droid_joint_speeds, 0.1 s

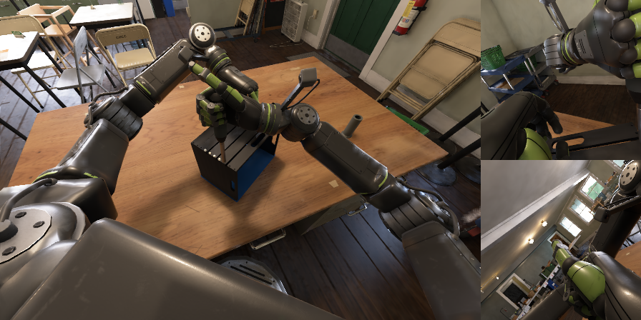R joints 60 10 -65 99 138 -34 18, 295 199 403, -84 54 10, 55 82 17, 0, tips 64 95 80, 22 34 63, 6 32 58, -11 29 54, -28 42 70. L joints 70 38 -51 74 122 -96 -48, 464 152 269, -34 -24 -91, 3 96 -26, 3, tips 17 -34 106, 18 -60 108, 6 -43 74, -10 -40 66, -21 -39 59. Torso joints 408. Base. Camera 93 27 608, 56 20 -81, 35 -94 0

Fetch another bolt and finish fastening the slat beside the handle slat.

[-0.09, -0.01, 0.03, -0.02, 0.02, -0.02, -0.05, 1.00, 0.000, 0.000, 0.000, 0.000, 0.000, 0.000, 0.000, 0.000, 0.000, 0.000, 0.000, 0.000, 0.000, 0.000, 0.000, 0.05, 0.17, 0.08, -0.11, -0.18, 0.53, 0.82, 0.99, 0.000, 0.000, 0.000, 0.000, 0.000, 0.000, 0.000, 0.000, 0.000, 0.000, 0.000, 0.000, 0.000, 0.000, 0.000, 0.000, 0.000, 0.000, 0.00]
